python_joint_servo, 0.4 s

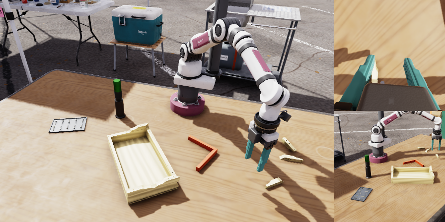R joints -37 51 66 -21 75 67, 411 309 111, 0 -1 -100, -77 -64 0, 48. Camera 1044 201 688, -79 -23 -56, -29 96 2
arm.servo_j([-0.650, 0.895, 1.149, -0.373, 1.303, 1.167])
arm.gripper.move(0.048)

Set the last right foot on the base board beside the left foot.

arm.servo_j([-0.806, 1.042, 0.947, -0.388, 1.367, 1.289])
